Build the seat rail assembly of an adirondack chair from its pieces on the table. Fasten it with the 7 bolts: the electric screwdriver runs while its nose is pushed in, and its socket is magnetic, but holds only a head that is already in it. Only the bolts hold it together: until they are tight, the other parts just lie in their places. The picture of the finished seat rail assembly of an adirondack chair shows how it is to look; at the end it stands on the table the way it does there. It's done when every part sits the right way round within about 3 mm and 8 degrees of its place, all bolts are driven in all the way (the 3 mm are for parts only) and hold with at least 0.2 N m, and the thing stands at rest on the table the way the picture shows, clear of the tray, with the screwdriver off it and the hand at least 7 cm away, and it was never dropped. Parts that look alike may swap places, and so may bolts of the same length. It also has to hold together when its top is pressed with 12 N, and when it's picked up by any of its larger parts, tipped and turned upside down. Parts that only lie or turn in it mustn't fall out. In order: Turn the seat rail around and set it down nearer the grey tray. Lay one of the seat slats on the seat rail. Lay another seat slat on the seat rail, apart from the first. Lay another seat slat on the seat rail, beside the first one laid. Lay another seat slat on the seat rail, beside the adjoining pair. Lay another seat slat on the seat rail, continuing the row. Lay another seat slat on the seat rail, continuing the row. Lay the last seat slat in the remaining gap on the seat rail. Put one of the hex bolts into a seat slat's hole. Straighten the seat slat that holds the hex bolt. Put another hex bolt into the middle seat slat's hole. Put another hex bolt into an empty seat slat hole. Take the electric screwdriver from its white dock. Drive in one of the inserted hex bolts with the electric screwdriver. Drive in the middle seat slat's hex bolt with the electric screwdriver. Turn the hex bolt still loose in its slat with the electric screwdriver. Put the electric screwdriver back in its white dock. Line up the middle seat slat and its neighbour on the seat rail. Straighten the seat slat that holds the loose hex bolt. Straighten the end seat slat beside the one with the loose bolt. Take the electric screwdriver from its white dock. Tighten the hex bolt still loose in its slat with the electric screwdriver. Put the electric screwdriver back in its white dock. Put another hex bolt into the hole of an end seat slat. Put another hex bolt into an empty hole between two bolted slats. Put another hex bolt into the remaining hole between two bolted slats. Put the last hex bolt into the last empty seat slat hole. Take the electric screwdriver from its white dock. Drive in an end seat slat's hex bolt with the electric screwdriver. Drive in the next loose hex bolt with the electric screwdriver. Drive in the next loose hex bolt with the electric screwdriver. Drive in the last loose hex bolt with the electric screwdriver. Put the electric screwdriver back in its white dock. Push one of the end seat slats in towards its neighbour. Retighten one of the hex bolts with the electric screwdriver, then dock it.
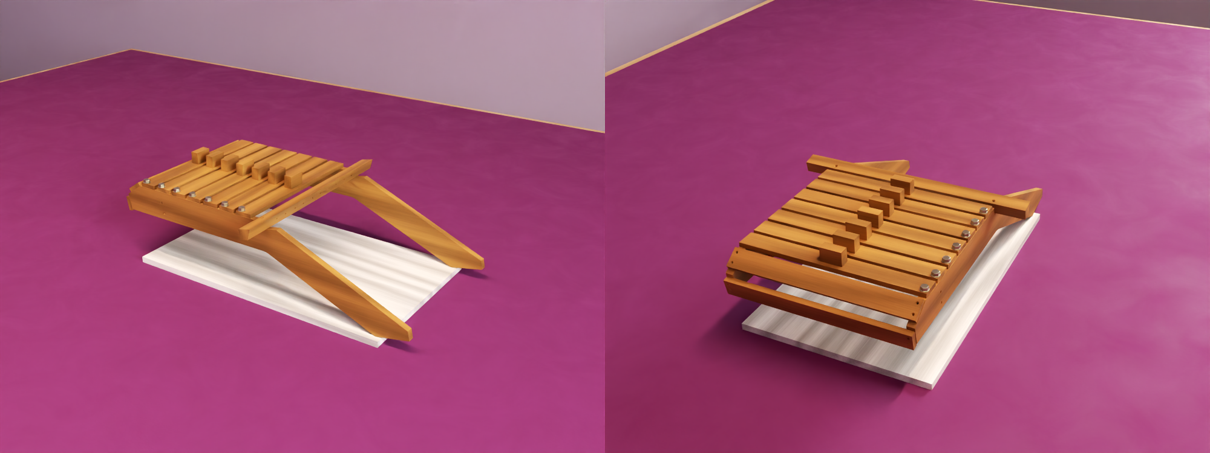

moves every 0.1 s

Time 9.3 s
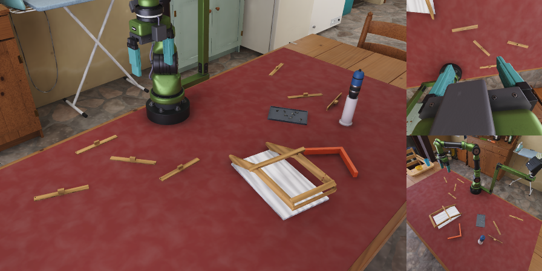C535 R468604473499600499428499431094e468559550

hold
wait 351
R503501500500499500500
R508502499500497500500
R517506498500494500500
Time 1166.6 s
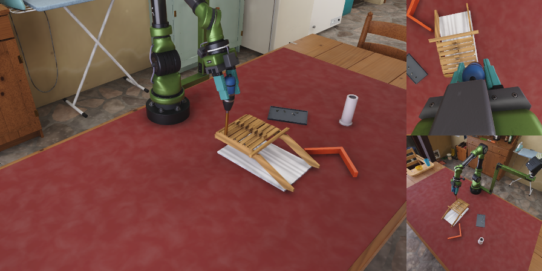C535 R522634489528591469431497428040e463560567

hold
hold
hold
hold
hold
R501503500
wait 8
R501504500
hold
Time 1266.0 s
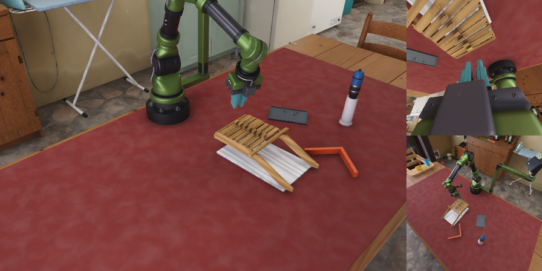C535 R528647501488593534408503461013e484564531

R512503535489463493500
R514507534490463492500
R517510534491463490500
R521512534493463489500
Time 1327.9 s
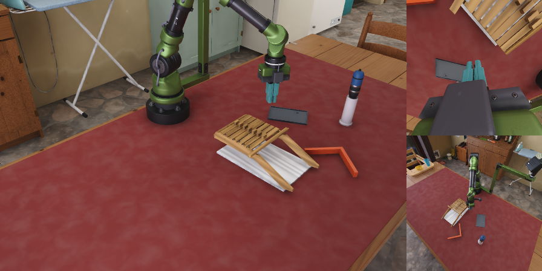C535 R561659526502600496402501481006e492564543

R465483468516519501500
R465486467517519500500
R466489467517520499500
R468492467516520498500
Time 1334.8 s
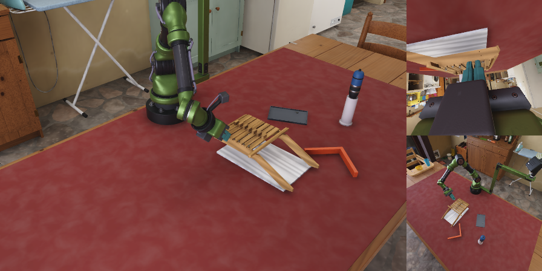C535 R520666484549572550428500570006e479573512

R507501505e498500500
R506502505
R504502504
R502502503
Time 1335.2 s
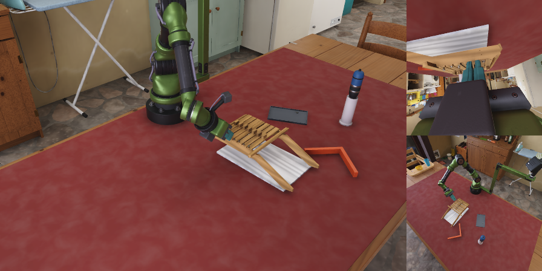C535 R522667486549571550428500570006e479573512

R501502502
hold
R500501500
hold
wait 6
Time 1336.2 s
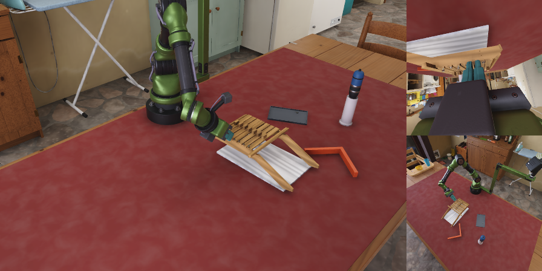C535 R522668486549571550428500570006e479573512

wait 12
R500502500
R500504500
hold
hold
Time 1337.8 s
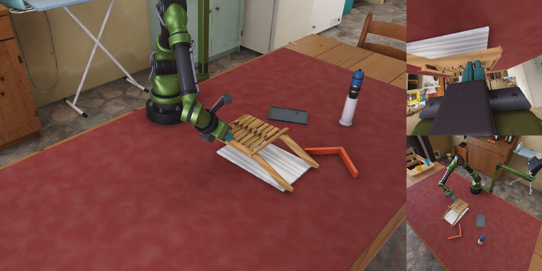C535 R522669486549571550428500570006e480574511

hold
hold
hold
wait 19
R500501500
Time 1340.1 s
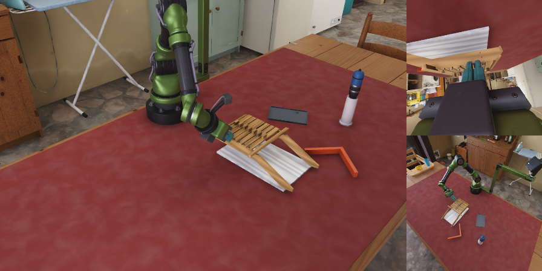C535 R522669486549571550428500570006e480574511

R499502500
R499502500
hold
hold
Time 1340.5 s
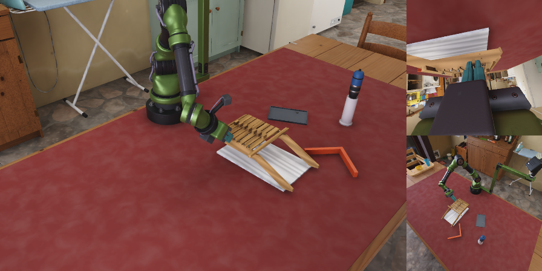C535 R522669486549571550428500570006e480574511

hold
hold
hold
hold
hold
hold
hold
hold
hold
hold
hold
hold
hold
hold
hold
hold
hold
hold
hold
hold
hold
hold
hold
hold
R499500500
hold
hold
hold
hold
hold
hold
hold
hold
hold
hold
hold
hold
hold
hold
hold
hold
hold
hold
hold
hold
hold
hold
hold
hold
hold
hold
R501500501
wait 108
R500500500500500500514
R500500500500500500504
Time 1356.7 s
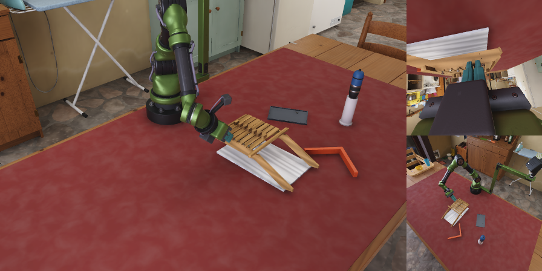C535 R522669486549571550428500570006e480574511

hold
R499499500
R499497499
R498493498
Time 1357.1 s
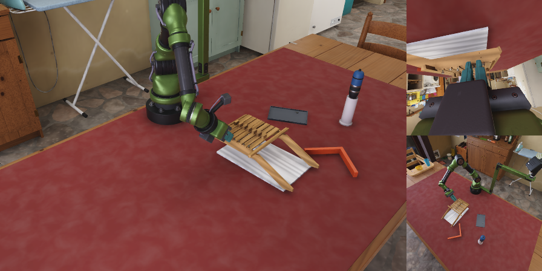C535 R522669486549571550428500570010e479574511

R498490497499501501500
R501486500498504502500
R507481505496507504500
R516480511494512508500
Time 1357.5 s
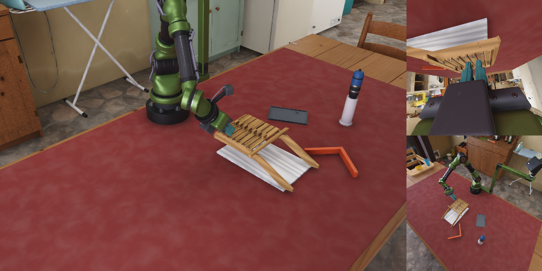C535 R524662487549575543434500575010e479570517

R524481516492517511503
R530484522491521513500
R532489527491523515500
R532494529493522516500
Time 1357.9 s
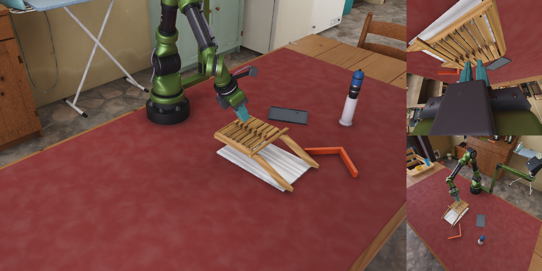C535 R536656497542589518459501591013e479561539

R531497530494521515500
R531501530496520514500
R532504530497521515500
R533506530498522516500e524504503
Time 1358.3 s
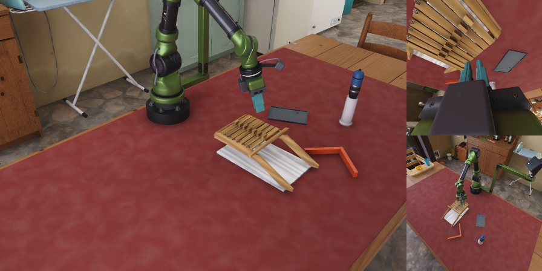C535 R550656510525597502487501599013e480560546

R534509532499523517500
R534512535500524517500
R532514535501524518500
R532516536503524518500
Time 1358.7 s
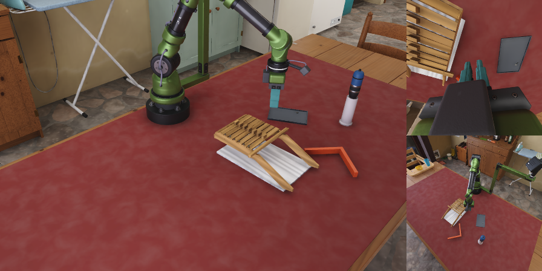C535 R565661524499600499521501598013e498565546

R534518536505524517500
R535519536507524516500
R533520536509523516500e552541509
R531522537510523515500e549546515
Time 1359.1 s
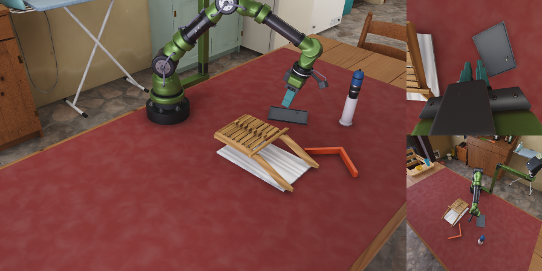C535 R579670539476596514553501584013e521580548

R531524536511523514500e545551515
R529525533511523513500e538553510
R527523529511520510500e530550503
R522519523510516507500e521543501
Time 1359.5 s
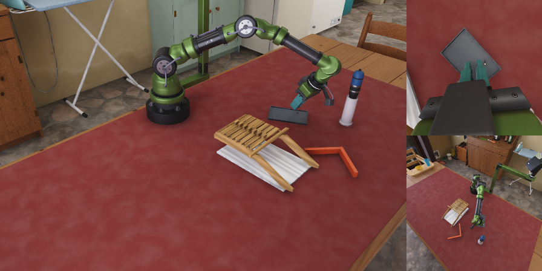C535 R590679552468588535575502566013e538602552

R515514515508512505500
R508509509505507502500
R503504504502503500500
R501501501
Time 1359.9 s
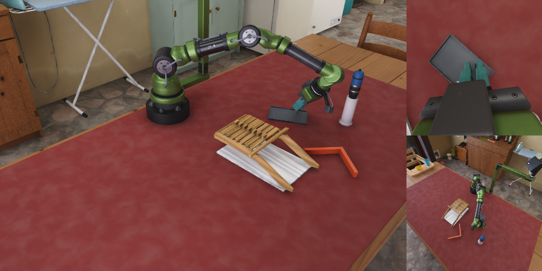C535 R594683557468584545582501557013e542611553

hold
hold
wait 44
R500501500
R499504501
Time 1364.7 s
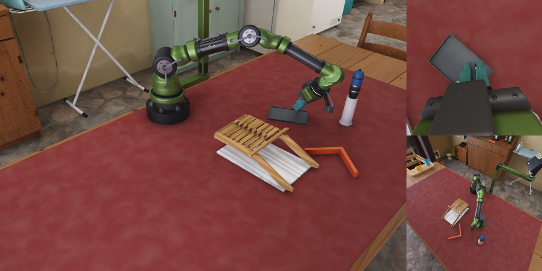C535 R594684556468584545582500557013e541611553

R499507502
R499509503
R499509503501500500500e502506506
R499507501
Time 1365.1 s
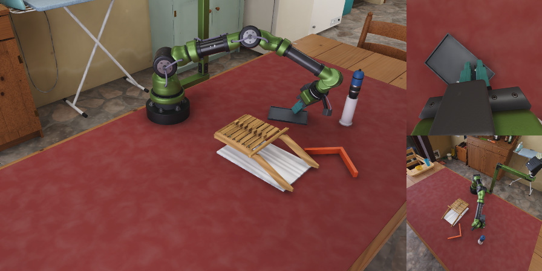C535 R593687558468583546582500557013e542612554

R500504500
R500502499e501503505
hold
hold
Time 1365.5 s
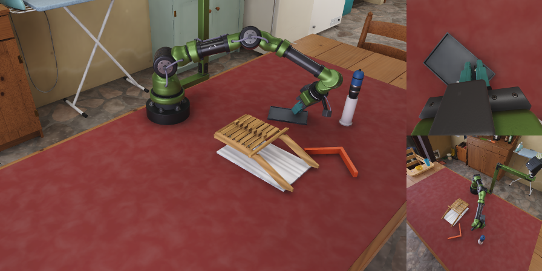C535 R593688557468583546582500557013e542614556

hold
R500502500499500500487
hold
R500502500500500500500
hold
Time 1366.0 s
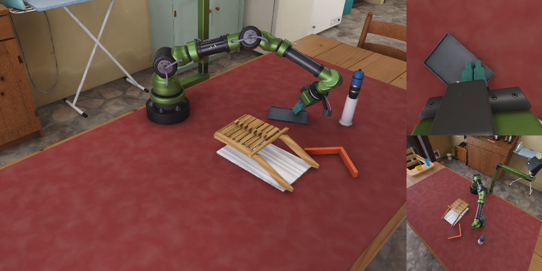C535 R593688558468583545582500557007e543614556

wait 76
R499500499
R499497499
R499491495499498499500e499496506
R499486489497496498500
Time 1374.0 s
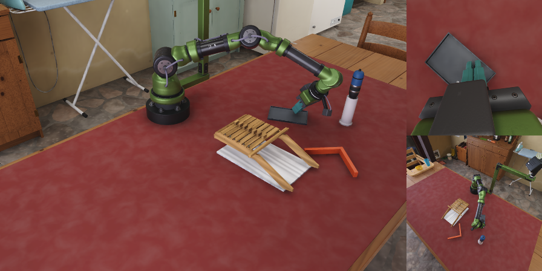C535 R593686557468584545581500558006e542613557

R497482480495492496500
R495479471492487494500
R492476463491484491500
R488475457490482490500
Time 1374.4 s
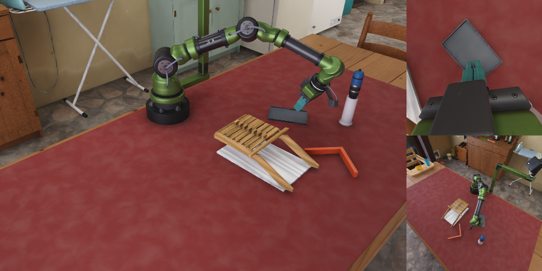C535 R591677545470590531570499571006e539605557

R484475454490481489500
R482474455491481488500
R481474458492481487500
R480476462493480487500
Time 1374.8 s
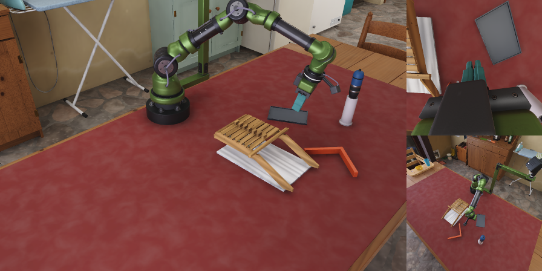C535 R583666526481598511548499588006e530589558

R477478464494480486500
R474479463495481486500
R471481464496481485500
R469482466497481485500
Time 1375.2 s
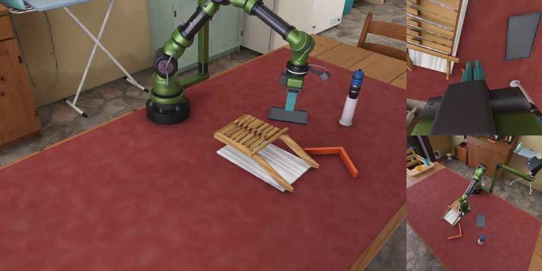C535 R572657511501600501520499598006e514574555

R467484468498481485500
R465486470499481485500
R462489473501481485500
R459492476502481485500
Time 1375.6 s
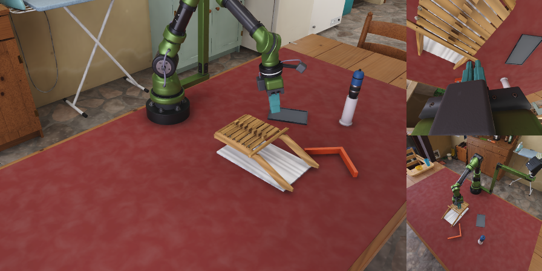C535 R557651498523597503492499600006e496564549

R457496478503480486500
R455501481503480486500
R455506485505480486500
R456510489506480486500
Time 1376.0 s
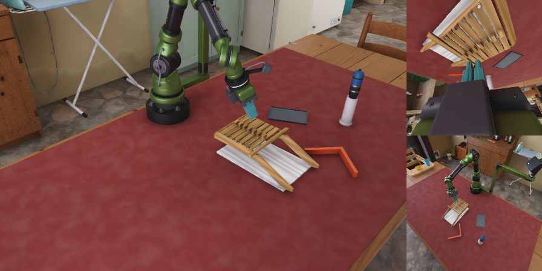C535 R538652490540590517464499593006e487562542

R457516494507480486500
R458523498508480487500
R462525501508481488500
R468524504507483490500
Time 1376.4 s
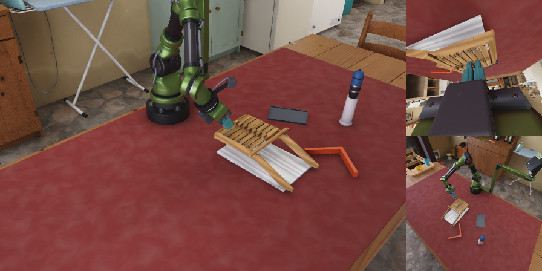C535 R520660489549578540439498579006e489567527

R476519505505487493500
R484513504504491496500
R491507502502495498500
hold
